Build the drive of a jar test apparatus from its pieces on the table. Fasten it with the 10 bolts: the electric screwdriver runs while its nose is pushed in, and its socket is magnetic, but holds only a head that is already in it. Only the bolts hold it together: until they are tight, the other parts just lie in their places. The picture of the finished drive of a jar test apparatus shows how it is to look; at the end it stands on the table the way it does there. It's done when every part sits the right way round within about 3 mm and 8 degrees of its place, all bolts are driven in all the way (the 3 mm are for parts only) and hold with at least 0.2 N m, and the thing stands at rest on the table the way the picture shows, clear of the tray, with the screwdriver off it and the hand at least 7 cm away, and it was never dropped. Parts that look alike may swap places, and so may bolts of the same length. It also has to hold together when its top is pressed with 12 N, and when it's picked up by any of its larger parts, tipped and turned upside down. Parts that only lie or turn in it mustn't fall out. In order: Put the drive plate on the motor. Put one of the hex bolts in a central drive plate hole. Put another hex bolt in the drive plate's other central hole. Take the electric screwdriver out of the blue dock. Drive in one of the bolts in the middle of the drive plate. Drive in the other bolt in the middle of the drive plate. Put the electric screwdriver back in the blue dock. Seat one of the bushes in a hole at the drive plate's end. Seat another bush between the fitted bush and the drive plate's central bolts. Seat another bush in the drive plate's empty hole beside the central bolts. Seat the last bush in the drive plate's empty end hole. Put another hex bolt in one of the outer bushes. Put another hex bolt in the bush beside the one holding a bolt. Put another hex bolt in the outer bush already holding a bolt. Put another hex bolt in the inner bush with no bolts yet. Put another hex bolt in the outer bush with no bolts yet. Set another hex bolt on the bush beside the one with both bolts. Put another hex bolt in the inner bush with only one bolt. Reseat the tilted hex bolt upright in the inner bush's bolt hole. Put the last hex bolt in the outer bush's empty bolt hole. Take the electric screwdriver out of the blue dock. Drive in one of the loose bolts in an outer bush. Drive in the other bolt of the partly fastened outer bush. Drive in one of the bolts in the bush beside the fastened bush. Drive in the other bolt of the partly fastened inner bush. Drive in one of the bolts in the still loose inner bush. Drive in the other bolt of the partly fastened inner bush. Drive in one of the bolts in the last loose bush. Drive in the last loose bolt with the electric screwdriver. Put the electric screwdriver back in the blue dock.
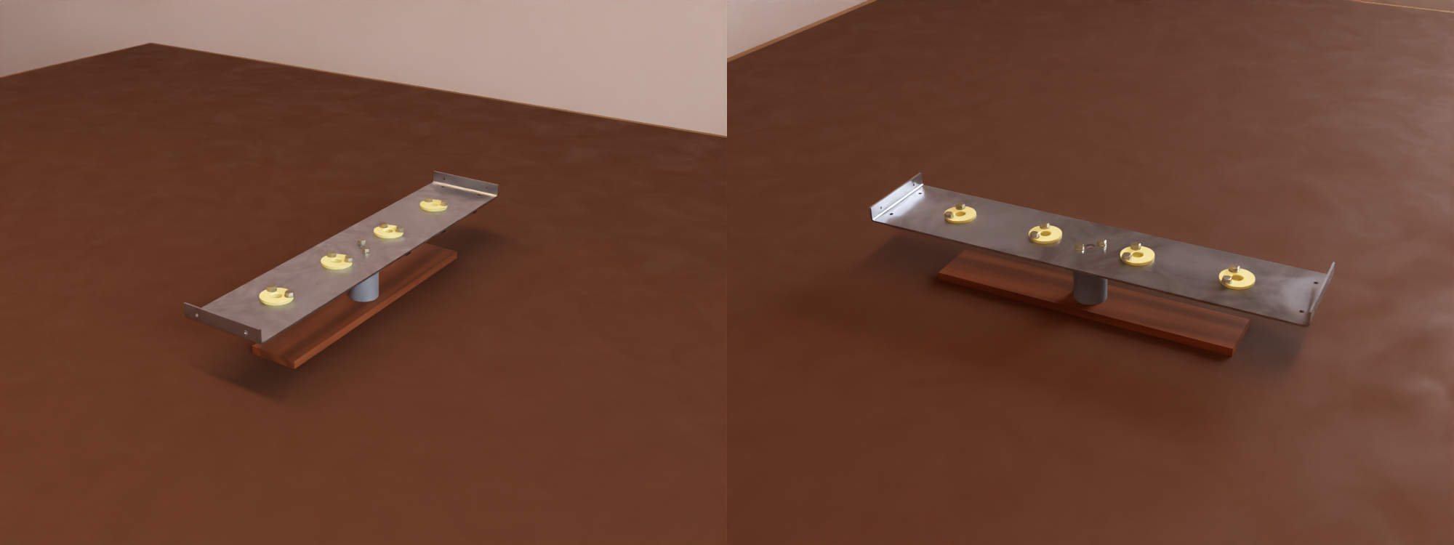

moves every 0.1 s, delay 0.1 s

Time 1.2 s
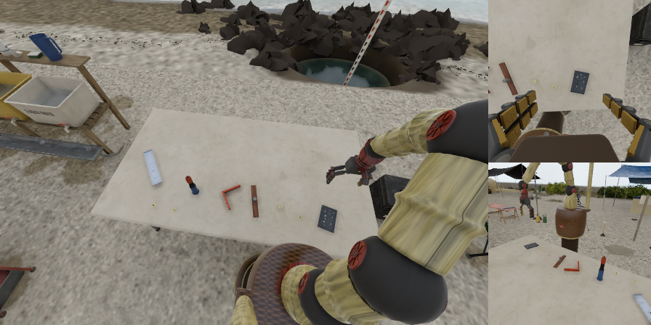C558 R616698348500600500599500484132e581548290

R499498499
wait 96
B500504500
B500512500
B500521500
B500530500
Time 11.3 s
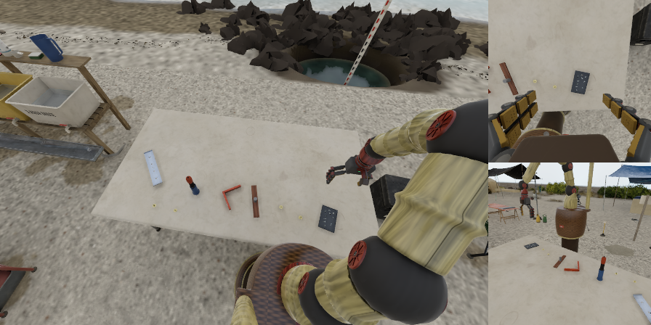C558 R615699348499600500599501484132e579548290

B499538500
B499545501
B499551501
B500556500
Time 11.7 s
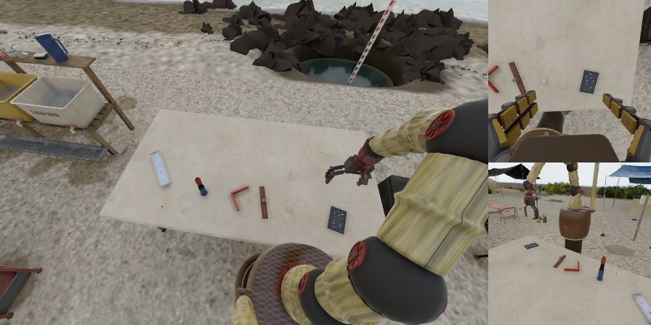C558 R615698348500600500599500484132e580548290

B500560500
B499564501
B499566501
B499566500
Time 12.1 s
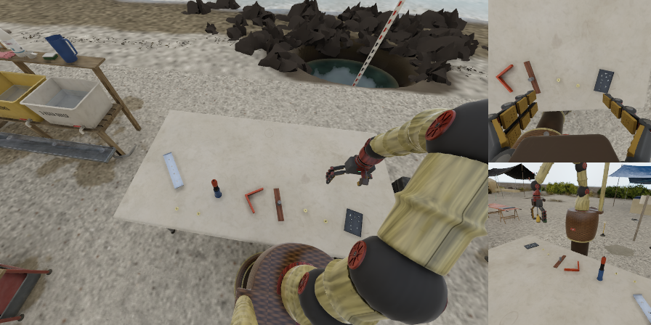C558 R616699348499600500599501484132e580548290

B499566500
B499564501
R500499499 B499561501
B499556500
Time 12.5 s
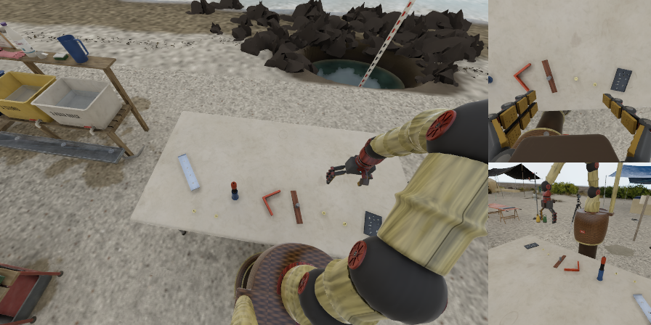C558 R616698348500600500599500484132e582548290

B499551500
B500545501
B500538501
B500530500
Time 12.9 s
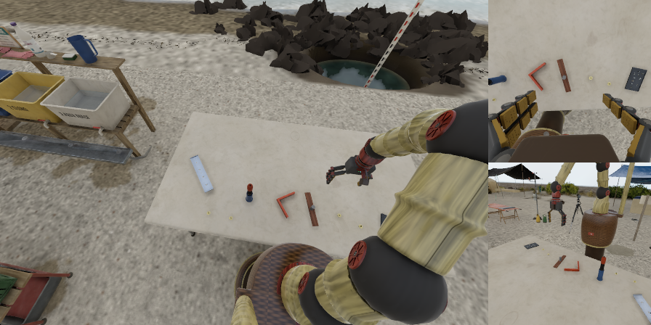C558 R617698348500600500599500484132e583548290

B499521500
B500512500
hold
hold
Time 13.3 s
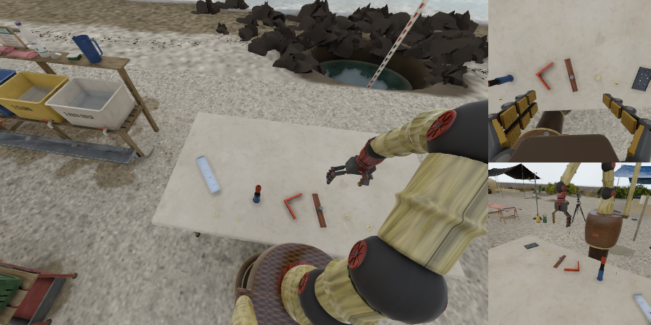C558 R617698348500600500599500484132e584548290

hold
hold
hold
hold
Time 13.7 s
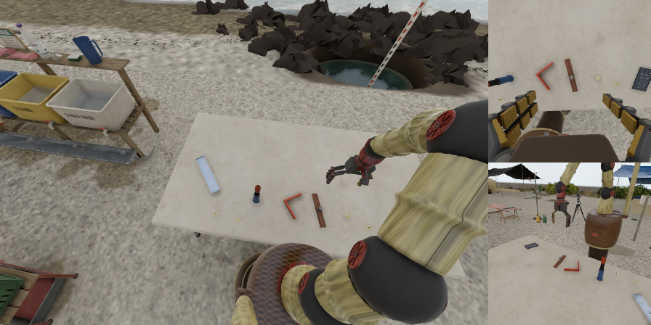C558 R616699348500600500599500484132e581548290

hold
hold
hold
hold
